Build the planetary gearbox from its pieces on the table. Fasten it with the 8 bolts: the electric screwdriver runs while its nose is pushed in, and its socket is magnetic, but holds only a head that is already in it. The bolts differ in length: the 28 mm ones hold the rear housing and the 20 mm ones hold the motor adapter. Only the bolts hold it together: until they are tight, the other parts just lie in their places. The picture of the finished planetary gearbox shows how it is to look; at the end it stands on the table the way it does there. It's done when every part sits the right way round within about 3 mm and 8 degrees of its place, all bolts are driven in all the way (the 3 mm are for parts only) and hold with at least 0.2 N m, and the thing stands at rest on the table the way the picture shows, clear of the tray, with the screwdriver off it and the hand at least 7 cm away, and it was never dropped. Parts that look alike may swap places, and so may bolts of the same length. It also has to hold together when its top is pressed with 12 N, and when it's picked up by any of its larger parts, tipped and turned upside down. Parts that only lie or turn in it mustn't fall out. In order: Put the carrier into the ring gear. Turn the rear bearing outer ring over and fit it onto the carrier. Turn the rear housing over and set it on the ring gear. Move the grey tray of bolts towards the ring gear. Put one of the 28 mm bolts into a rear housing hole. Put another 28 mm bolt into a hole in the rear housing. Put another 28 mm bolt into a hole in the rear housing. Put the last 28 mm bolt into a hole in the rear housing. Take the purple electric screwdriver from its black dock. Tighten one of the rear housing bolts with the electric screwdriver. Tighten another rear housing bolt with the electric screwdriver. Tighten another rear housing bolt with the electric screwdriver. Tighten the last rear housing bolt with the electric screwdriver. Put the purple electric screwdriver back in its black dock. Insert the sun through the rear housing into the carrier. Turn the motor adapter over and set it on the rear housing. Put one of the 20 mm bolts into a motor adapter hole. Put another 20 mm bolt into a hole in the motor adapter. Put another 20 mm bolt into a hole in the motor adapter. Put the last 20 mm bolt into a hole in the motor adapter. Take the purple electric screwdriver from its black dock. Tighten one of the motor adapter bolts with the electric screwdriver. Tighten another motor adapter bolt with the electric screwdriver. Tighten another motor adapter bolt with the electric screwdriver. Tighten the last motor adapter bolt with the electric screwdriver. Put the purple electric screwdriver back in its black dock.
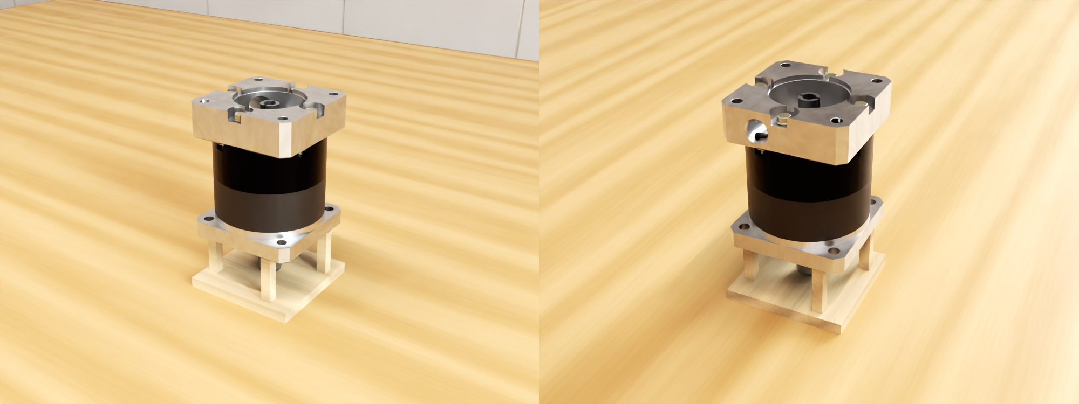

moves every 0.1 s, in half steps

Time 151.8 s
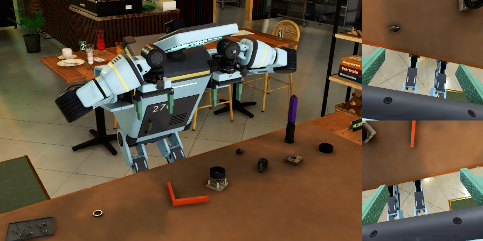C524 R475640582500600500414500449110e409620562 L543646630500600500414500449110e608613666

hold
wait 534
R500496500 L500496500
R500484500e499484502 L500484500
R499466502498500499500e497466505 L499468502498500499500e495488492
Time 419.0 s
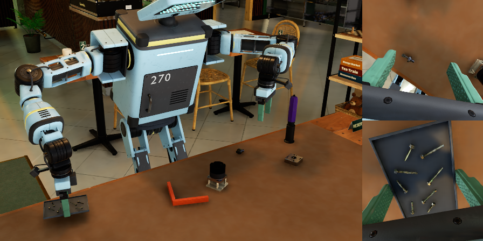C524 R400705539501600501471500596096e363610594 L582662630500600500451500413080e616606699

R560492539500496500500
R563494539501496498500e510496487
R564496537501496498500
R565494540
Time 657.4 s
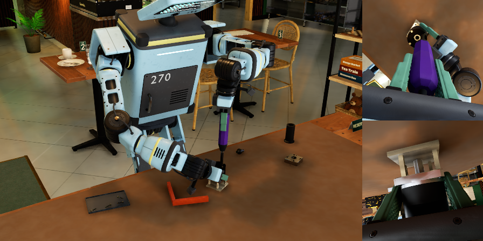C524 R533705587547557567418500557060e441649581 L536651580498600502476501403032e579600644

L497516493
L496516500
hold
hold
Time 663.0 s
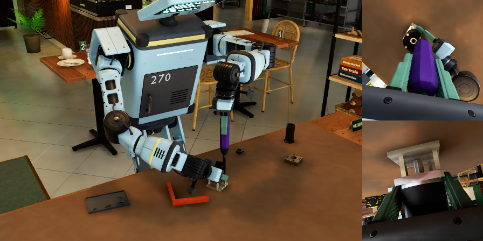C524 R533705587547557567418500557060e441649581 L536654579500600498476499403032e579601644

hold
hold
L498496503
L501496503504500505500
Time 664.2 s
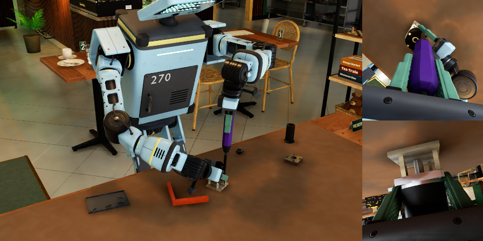C524 R533705587547557567418500557060e441649581 L539652578493600503476501403032e580602644

L505490499503500507500
L503490499501500505500
L498492499501500505500
L493494500
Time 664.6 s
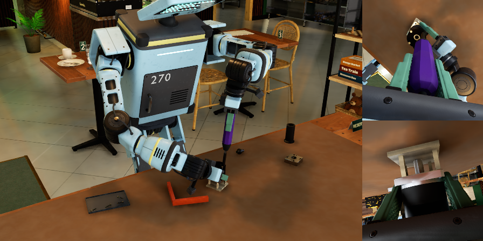C524 R533705587547557567418500557060e441649581 L540650578489599505475502403032e580602644

L490496501502500501500
L489498503
L492498502
L495498501
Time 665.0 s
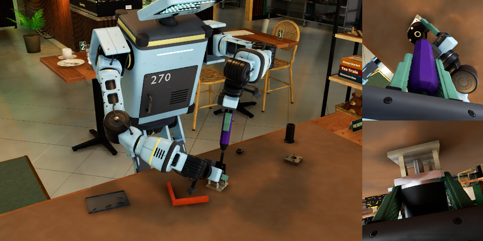C524 R533705587547557567418500557060e441649581 L538650579488599506475503403032e579602644

hold
hold
hold
hold
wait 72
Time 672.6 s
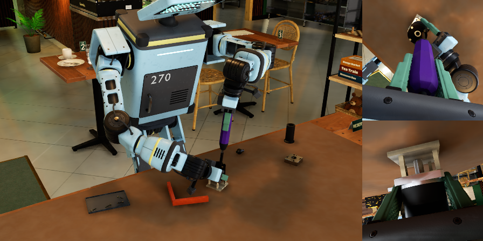C524 R533705587547557567418500557060e441649581 L538650579488599506475503403032e579602644

hold
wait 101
L500496500
L500494500
L501492498498500499500
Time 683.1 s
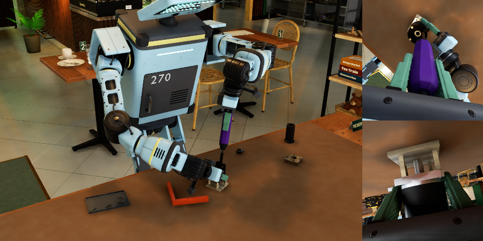C524 R533705587547557567418500557060e441649581 L538650579488599506475503403032e579602644

L501492498498500496500
L500492500497500493500
L499494502495500492500
L499496502494500491500
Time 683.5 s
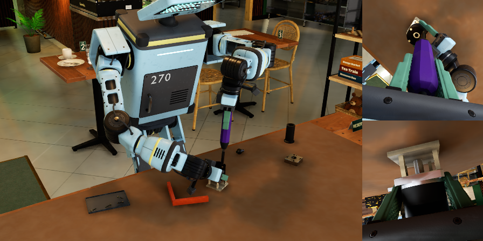C524 R533705587547557567418500557060e441649581 L537648579493600503475501403032e579600644

L500498500495500492500
L500500500
L502500501499500497500
hold
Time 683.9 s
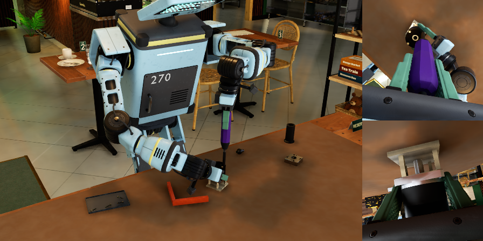C524 R533705587547557567418500557060e441649581 L538649579497600501475500403032e580600644

hold
hold
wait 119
L497498501
hold
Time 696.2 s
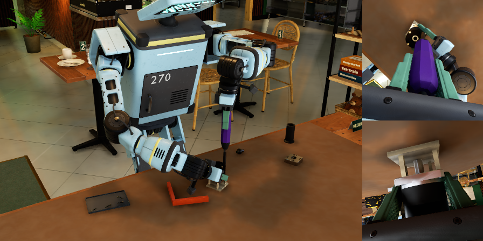C524 R533705587547557567418500557060e441649581 L537649579497600501476500403032e580600644

L496498500
L496500500
L495502501
L493502503
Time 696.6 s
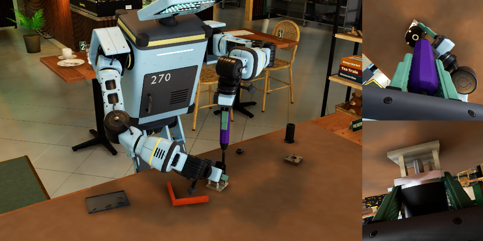C524 R533705587547557567418500557060e441649581 L536649579497600501476500403032e579600644

hold
L496498502e502492501
hold
L500498500
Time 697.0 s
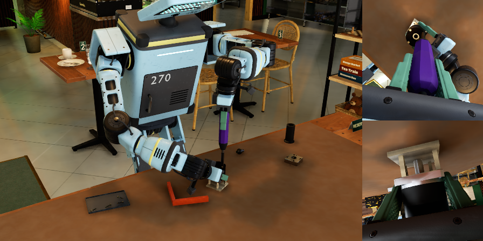C524 R533705587547557567418500557060e441650580 L536650580497600501475500403032e579599644

hold
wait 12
L500498500
L499500502
hold
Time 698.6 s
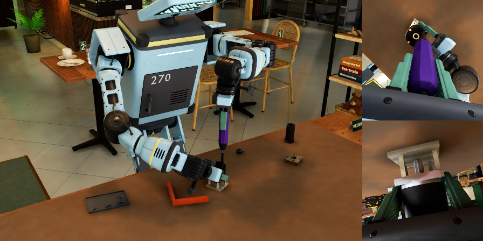C524 R533705587547557567418500557060e441650581 L535650580497600501475500403032e579599644

L500502500
hold
L501502498
L501502498
